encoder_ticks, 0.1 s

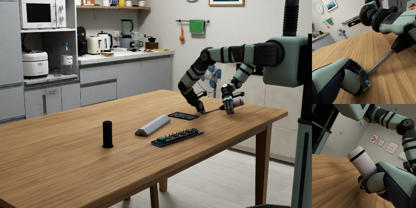R joints 87 21 31 80 -28 -57 -93, 355 -39 786, -49 32 -81, -22 85 48, 0, tips 14 39 101, 18 43 103, 4 30 98, -10 37 100. L joints 90 -3 -2 56 -51 -22 -23, 507 9 757, -39 -23 -89, -49 87 0, 0, tips 14 -35 89, 16 -46 91, 6 -37 53, -9 -36 48. Torso joints 714. Base. Camera -706 1867 1326, 63 -74 -23, -76 -65 1
3034,2287,2403,2958,1726,1398,994,0,14,39,101,18,43,103,4,30,98,-10,37,100,3069,2015,2030,2680,1465,1801,1787,0,14,-35,89,16,-46,91,6,-37,53,-9,-36,48,714,0,0,2048

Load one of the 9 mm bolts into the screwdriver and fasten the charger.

3029,2284,2412,2940,1728,1387,1003,0,21,64,87,16,20,88,4,27,95,-9,34,98,3064,2014,2031,2678,1465,1801,1786,0,14,-37,89,16,-41,89,6,-37,53,-9,-36,48,713,0,0,2048
